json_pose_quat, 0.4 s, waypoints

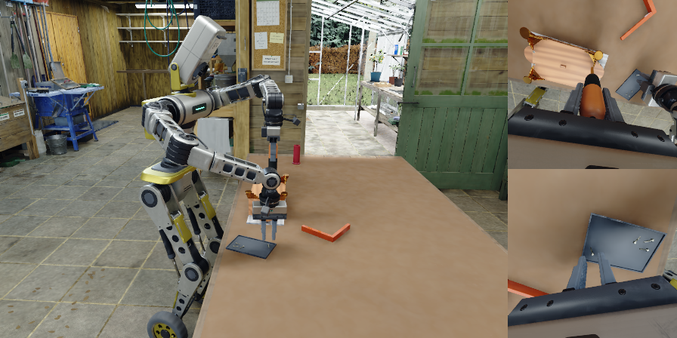R 521 -296 44, -1 0 -100, -92 -39 0, 22. L 464 -84 259, 0 -1 -100, 29 -96 1, 34. Base. Camera 850 -1301 646, -34 88 -32, 93 36 0
{"right": {"position": [0.521, -0.296, 0.044], "rotation": [0.001, 0.835, -0.550, -0.003], "gripper": 0.022}, "left": {"position": [0.464, -0.084, 0.259], "rotation": [0.005, 0.989, 0.149, -0.001], "gripper": 0.034}, "base": [0.000, 0.000, 0.000]}

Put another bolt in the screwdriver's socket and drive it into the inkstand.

{"right": {"position": [0.522, -0.296, 0.043]}, "left": {"position": [0.464, -0.084, 0.249], "rotation": [0.004, 0.989, 0.147, -0.002], "gripper": 0.024}}
